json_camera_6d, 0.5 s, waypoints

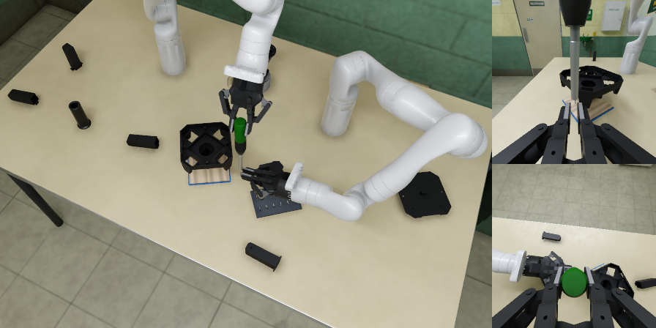R -13 -100 1072, -17 86 49, -95 -28 16, 31. L 10 31 1255, -89 -25 39, 43 -77 47, 10. Camera 1987, 1 -52 -85
{"right": {"position": [-0.013, -0.100, 1.072], "rotation": [-0.273, 0.435, -0.858, -0.947, -0.278, 0.161], "gripper": 0.031}, "left": {"position": [0.010, 0.031, 1.255], "rotation": [-0.182, -0.584, -0.791, 0.427, -0.772, 0.471], "gripper": 0.010}}

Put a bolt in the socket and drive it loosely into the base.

{"right": {"position": [-0.026, -0.114, 1.064], "rotation": [-0.273, 0.435, -0.858, -0.947, -0.278, 0.161], "gripper": 0.000}, "left": {"position": [0.043, 0.048, 1.260], "rotation": [-0.290, -0.758, -0.584, 0.497, -0.641, 0.585], "gripper": 0.010}}
